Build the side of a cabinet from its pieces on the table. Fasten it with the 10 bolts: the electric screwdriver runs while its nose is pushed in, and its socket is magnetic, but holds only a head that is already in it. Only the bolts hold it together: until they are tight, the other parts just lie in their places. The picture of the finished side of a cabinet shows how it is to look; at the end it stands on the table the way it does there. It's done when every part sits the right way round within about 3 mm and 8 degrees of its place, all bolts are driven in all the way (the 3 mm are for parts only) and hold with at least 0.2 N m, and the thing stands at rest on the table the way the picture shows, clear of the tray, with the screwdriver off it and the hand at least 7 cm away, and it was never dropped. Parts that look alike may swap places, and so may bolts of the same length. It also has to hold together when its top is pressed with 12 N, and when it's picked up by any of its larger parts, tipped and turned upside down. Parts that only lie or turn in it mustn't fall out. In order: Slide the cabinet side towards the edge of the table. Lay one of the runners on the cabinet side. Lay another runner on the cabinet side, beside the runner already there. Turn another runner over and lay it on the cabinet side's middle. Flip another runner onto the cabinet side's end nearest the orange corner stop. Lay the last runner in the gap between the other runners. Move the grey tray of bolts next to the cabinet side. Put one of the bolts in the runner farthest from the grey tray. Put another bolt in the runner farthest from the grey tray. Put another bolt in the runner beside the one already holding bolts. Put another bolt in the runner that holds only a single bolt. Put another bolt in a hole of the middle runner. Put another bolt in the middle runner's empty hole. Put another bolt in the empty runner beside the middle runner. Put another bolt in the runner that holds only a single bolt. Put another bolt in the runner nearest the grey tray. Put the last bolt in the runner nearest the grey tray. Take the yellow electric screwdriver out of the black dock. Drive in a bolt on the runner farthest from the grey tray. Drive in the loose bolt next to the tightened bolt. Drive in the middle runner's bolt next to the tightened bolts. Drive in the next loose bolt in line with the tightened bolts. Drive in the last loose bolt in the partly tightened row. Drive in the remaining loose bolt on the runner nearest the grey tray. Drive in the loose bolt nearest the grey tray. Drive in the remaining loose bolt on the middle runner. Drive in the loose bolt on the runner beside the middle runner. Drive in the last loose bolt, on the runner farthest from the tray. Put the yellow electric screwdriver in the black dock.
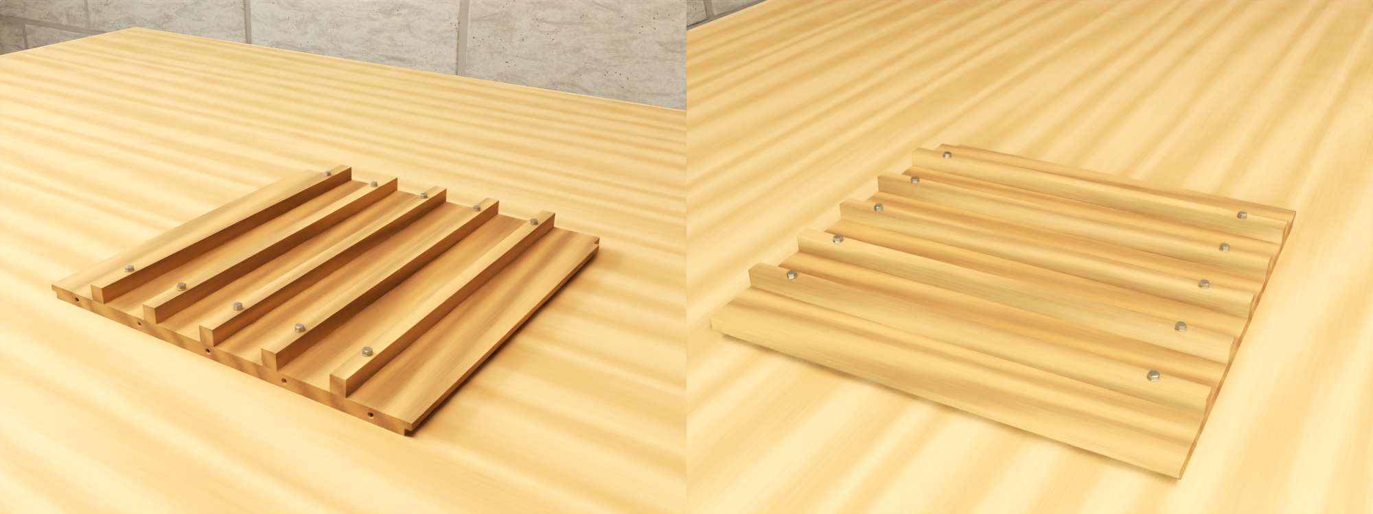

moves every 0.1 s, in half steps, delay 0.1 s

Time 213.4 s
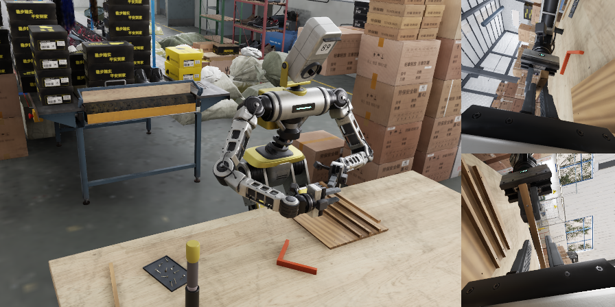C523 R608684600587500549500400500027e506677619 L602684610461500408499600501010e664694719

hold
hold
hold
L500502500500500500518
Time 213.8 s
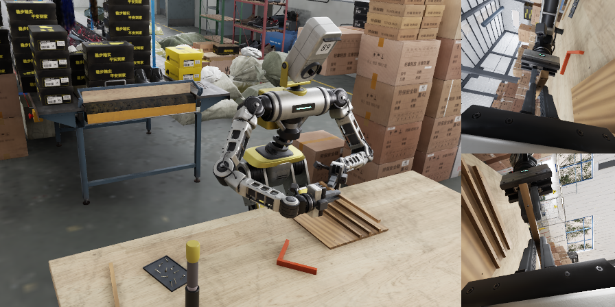C523 R608684600587500549500400500009e506677619 L602684610461500408500600500010e664694719

hold
L500500500
hold
L506498503
